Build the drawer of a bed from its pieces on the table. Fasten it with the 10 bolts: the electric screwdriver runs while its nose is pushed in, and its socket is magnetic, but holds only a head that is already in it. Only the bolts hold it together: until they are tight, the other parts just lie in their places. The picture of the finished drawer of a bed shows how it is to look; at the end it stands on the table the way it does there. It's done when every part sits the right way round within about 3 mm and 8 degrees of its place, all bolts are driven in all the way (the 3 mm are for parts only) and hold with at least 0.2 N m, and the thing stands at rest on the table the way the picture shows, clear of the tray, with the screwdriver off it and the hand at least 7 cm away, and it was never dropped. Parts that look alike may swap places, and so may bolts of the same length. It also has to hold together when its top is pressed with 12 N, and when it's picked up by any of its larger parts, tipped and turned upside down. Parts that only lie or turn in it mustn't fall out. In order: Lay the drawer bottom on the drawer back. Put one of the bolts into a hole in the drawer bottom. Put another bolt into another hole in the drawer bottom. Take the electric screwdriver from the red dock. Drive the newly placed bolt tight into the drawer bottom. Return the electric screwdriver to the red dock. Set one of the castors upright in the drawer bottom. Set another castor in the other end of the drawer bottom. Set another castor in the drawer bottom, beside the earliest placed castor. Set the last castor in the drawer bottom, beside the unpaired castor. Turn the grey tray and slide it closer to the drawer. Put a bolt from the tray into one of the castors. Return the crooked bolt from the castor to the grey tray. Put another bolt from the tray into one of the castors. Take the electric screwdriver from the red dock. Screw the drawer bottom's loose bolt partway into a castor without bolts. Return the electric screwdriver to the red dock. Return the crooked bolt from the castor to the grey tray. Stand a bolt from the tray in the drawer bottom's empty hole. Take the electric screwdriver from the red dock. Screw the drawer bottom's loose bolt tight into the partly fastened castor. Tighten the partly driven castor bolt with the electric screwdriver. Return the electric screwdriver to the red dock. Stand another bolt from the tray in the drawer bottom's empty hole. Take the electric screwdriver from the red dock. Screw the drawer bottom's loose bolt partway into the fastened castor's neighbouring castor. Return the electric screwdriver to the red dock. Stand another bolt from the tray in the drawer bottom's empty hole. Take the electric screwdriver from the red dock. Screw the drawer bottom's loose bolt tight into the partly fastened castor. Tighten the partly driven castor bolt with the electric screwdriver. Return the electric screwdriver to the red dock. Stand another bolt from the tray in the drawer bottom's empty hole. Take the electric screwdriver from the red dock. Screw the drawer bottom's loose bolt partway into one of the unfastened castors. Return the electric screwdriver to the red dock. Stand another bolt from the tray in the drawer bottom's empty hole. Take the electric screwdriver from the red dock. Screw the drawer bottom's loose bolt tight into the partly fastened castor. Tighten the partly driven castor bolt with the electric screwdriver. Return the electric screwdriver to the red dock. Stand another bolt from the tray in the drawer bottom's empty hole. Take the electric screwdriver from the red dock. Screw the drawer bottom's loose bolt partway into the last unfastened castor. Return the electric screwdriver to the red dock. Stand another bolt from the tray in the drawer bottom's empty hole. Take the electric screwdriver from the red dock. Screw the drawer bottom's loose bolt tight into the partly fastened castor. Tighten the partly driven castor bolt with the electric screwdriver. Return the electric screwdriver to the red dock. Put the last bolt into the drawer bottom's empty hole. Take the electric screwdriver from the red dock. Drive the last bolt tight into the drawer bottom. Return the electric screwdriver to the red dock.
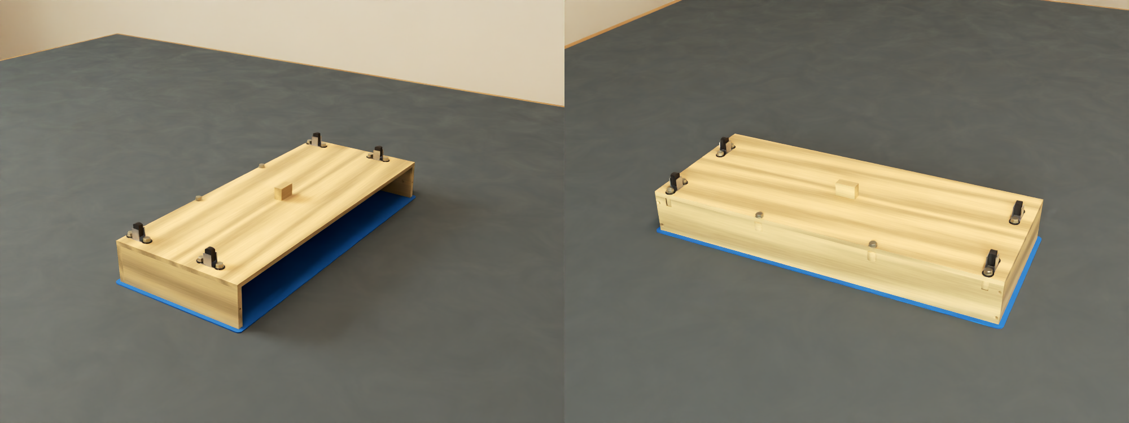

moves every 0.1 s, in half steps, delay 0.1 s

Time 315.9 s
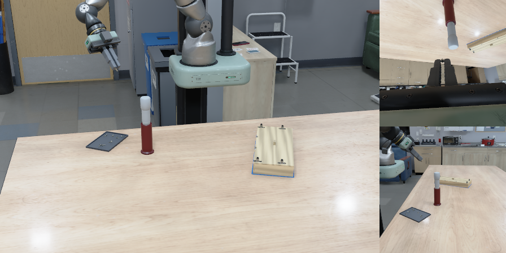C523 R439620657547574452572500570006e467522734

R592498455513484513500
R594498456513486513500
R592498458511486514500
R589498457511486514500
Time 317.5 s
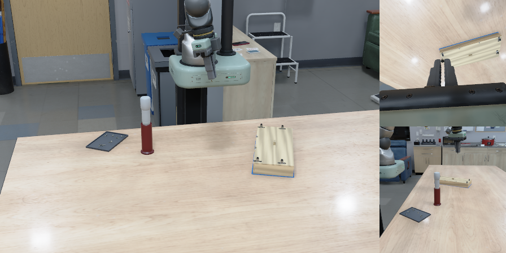C523 R520619621518598495535498594006e504527705

R591514459507486518500
R588526462504486517500
R583542463503484516500
R579558466504484517500e555568444
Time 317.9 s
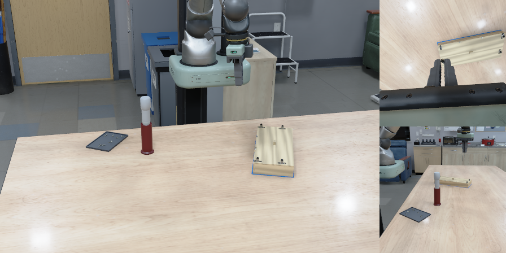C523 R540623612505600500525498597006e518538694

R562576472504486517500
R545590479503486516500
R527596486501486517500
R514598491501488514500
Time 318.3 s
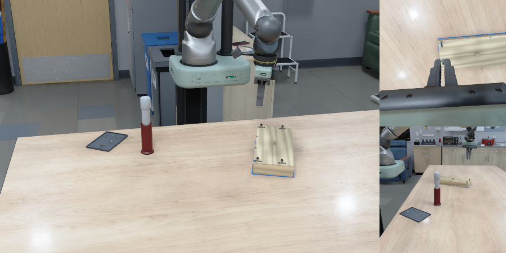C523 R552641606491600503514498599006e529554684

R506600498502490512500
R503596500500492510500
R501584502
R501566502500498503500
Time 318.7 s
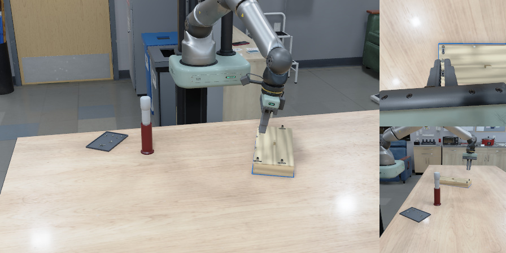C523 R554662606482598504507498600006e534566679

R500550503
R501534502
R500514500
hold
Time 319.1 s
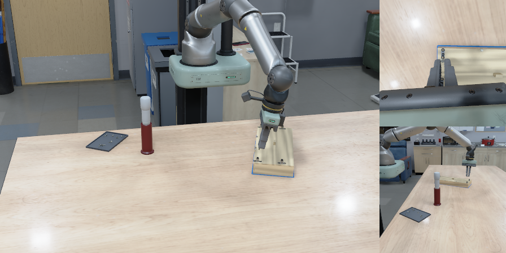C523 R554672606481598504507498600006e536570678

R500500500
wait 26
R500502500
R506514501
R508528501
R508530501
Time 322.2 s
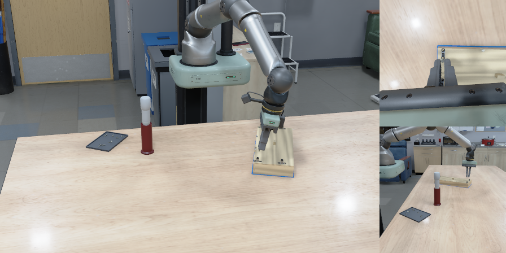C523 R554673606481598503507498600006e536571677

R506526501
R504522502
R503520500
R502514499
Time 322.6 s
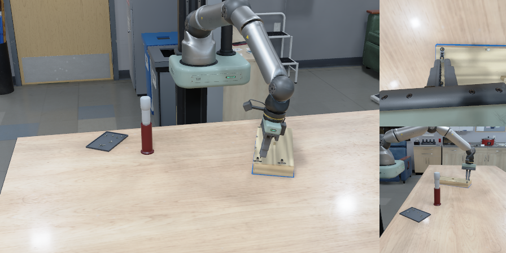C523 R555679606481598504507498600006e537575676

R500510500
R500508500
R500510500
hold
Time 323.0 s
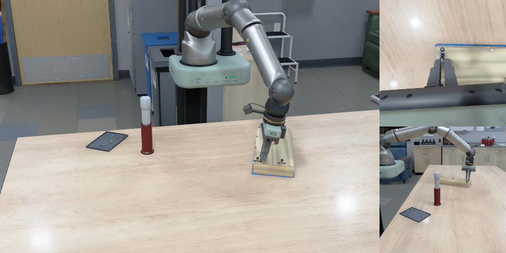C523 R556682606481598503507498600006e538577676

R500502500
hold
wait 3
R502500499
hold
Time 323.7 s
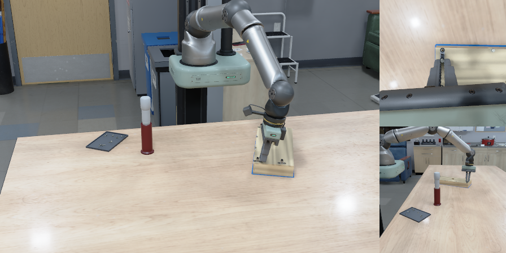C523 R556683606481598503507498600006e538578676

R500502497
R500502497
R500504500
R500506500
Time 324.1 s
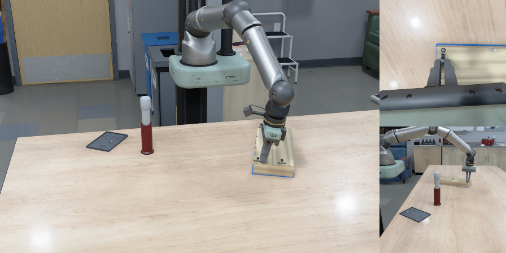C523 R556683606481598503507498600006e538578676

hold
hold
hold
hold
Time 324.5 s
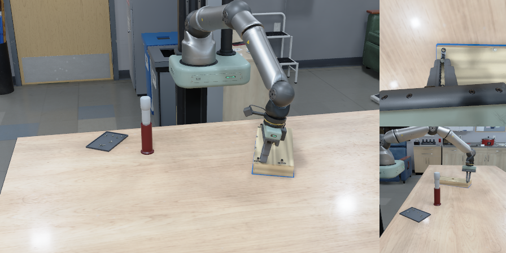C523 R556683605481598503507498600006e538579676

hold
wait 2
R501504502e493500498
R503504503
R501504504
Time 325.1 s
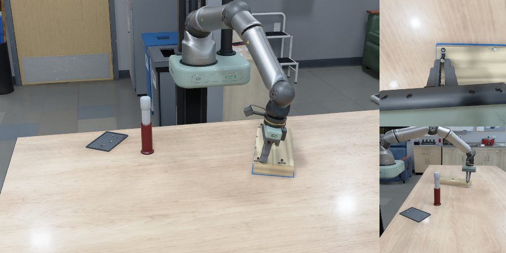C523 R556683606481598504507498600006e538579675

R499504506
hold
R497504500
hold
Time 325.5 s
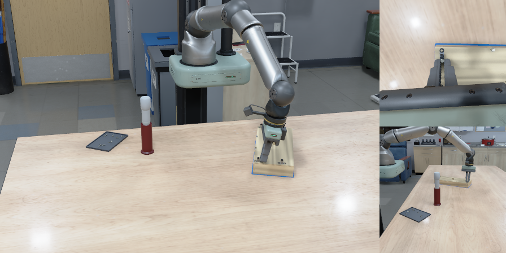C523 R556683606481598503507498600006e537578676

hold
R499504498
hold
hold
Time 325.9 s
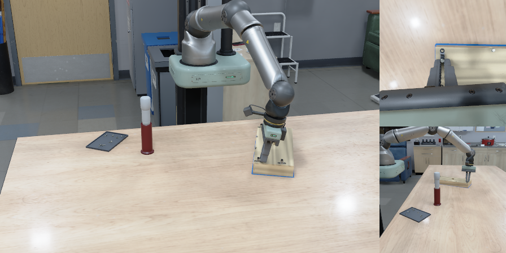C523 R556683606481598504507498600006e537578675

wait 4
R499502498
R500498500
hold
R500498497
R499500496
